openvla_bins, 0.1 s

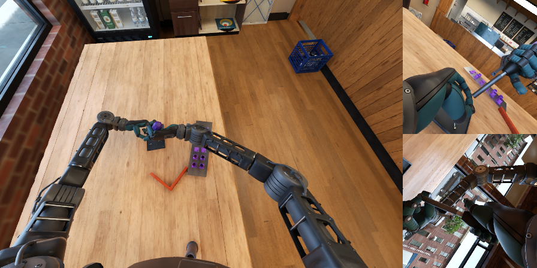R -229 -55 569, -75 -65 12, -63 63 -46, 0, tips 66 95 79, 21 30 72, 5 27 64, -12 29 63. L -248 18 694, 65 76 7, -69 62 -37, 0, tips 17 -40 106, 20 -50 107, 7 -45 63, -11 -43 56. Base. Head 7 66. Camera 706, 0 -41 -91

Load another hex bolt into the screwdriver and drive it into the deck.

128 128 128 128 128 128 0 128 128 128 128 128 128 128 128 128 128 128 128 128 128 128 126 129 132 0 128 128 128 128 128 128 128 128 128 128 128 128 128 128 128 128 128
